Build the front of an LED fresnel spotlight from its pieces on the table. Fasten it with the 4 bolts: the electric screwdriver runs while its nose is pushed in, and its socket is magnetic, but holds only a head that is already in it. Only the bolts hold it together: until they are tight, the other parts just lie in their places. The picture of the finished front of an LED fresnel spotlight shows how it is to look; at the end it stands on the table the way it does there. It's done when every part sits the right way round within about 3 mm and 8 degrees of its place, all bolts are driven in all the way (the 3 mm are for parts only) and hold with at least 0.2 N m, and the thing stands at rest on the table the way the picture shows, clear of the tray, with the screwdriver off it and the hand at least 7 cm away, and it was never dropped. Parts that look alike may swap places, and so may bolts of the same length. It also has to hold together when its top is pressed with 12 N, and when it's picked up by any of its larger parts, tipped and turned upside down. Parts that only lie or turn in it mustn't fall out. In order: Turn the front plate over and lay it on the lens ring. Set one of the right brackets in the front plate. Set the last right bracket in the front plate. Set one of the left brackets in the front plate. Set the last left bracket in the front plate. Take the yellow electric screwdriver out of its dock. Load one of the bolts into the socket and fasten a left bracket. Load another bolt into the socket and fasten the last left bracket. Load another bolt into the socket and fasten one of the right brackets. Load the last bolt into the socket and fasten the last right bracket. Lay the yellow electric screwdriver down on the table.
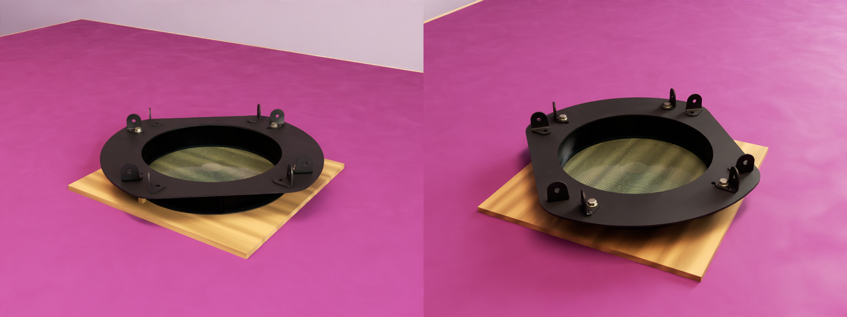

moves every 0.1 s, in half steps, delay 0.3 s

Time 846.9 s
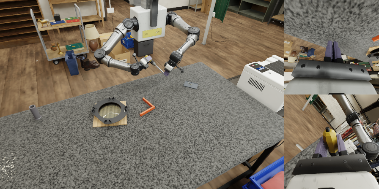C541 R518687584566490574532414460029e415685589 L550711559467594506451488413003e610651621

hold
hold
hold
hold
hold
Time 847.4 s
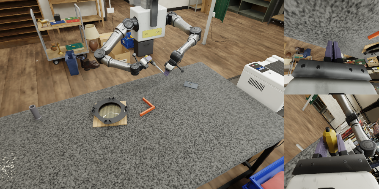C541 R518687584566490574532414460029e415685589 L550711559463593500455482413003e614651623

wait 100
L500500497
L502500496
L503500497
hold
hold
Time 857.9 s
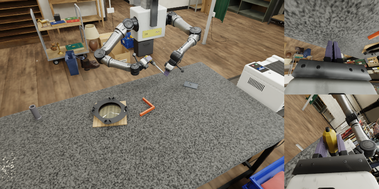C541 R518687584566490574532414460029e415685589 L550711559463593500455482413003e614651623

L501500499
hold
hold
hold
hold
hold
